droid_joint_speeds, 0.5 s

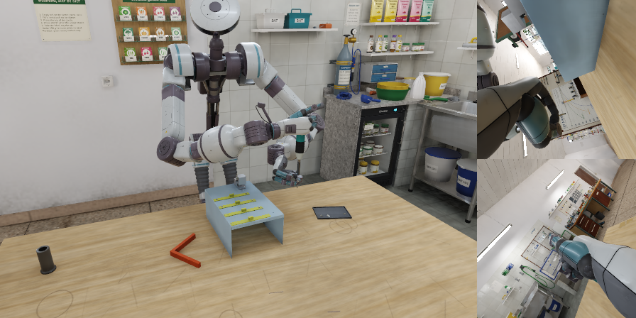R joints 58 13 -40 89 108 -46 30, 674 214 432, -54 84 2, 84 54 3, 0, tips 84 118 98, 32 50 84, 7 50 84. L joints 40 42 -57 112 -48 -44 12, 722 145 180, 90 42 -12, -43 89 -15, 0, tips 24 -49 133, 28 -65 135, 9 -55 81. Torso joints 530. Base. Camera 1755 -470 752, -88 30 -37, 33 94 -1

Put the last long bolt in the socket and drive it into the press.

[-0.02, -0.01, 0.00, -0.02, 0.01, -0.01, -0.05, 1.00, 0.000, 0.000, 0.000, 0.000, 0.000, 0.000, 0.000, 0.000, 0.000, 0.00, 0.00, 0.00, 0.00, 0.00, 0.00, 0.00, 1.00, 0.000, 0.000, 0.000, 0.000, 0.000, 0.000, 0.000, 0.000, 0.000, 0.000, 0.000, 0.000, 0.000]
